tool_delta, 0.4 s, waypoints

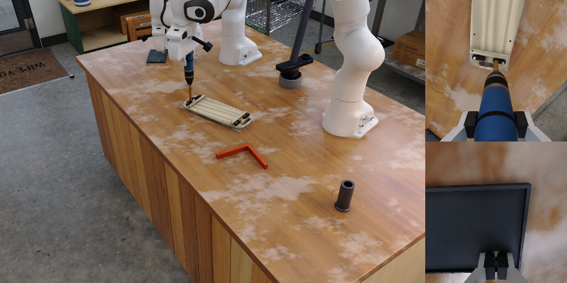R -273 902 1986, 2 100 0, 5 0 100, 2. L -108 703 1456, 3 100 -2, -46 0 -89, 36. Camera 917, -1 60 80, 100 2 0

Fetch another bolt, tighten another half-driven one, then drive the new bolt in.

R500500500500500499498 L500500504500500500464
